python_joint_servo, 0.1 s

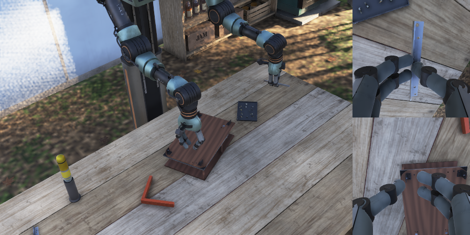R joints 35 3 52 2 -88 158, 597 -262 971, 0 0 -100, -94 -35 0, 16, tips 0 -17 146, 12 16 146, -12 16 146. L joints 22 3 64 -11 -92 -70, 514 319 932, -10 24 -97, -35 90 26, 0, tips 0 9 145, 12 -6 145, -12 -5 145. Torso joints 943. Base. Camera 1483 -944 2012, -64 45 -63, 63 78 -8
right.servo_j([0.618, 0.051, 0.915, 0.041, -1.532, 2.751])
right.gripper.move(0.016)
right.move_thumb(0.000, -0.017, 0.146)
right.move_index(0.012, 0.016, 0.146)
right.move_middle(-0.012, 0.016, 0.146)
left.servo_j([0.392, 0.048, 1.125, -0.196, -1.610, -1.217])
left.gripper.move(0.000)
left.move_thumb(0.000, 0.009, 0.145)
left.move_index(0.012, -0.006, 0.145)
left.move_middle(-0.012, -0.005, 0.145)
torso.move(0.943)
base.move(0.000, 0.000, 0.000)

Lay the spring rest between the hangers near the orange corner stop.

right.servo_j([0.618, 0.052, 0.914, 0.042, -1.532, 2.750])
left.servo_j([0.392, 0.048, 1.125, -0.197, -1.610, -1.217])
left.move_thumb(0.000, 0.003, 0.143)
left.move_index(0.012, -0.001, 0.143)
left.move_middle(-0.012, -0.001, 0.143)
base.move(-0.001, -0.040, 0.000)
